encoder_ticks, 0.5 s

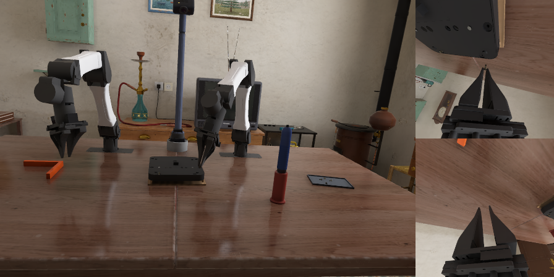R joints -7 27 74 68 78 -48, 471 -343 106, 22 18 -96, -68 74 -1, 18. L joints 28 13 106 24 88 13, 435 79 77, 51 -32 -80, 33 93 -17, 6. Camera 1360 -9 386, -97 11 -23, 10 99 7
1974,2355,2887,2817,2935,1502,18,2371,2192,3255,2321,3045,2194,6

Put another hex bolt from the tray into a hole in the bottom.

1974,2355,2887,2817,2935,1502,18,2531,2255,3194,2246,3059,2093,5
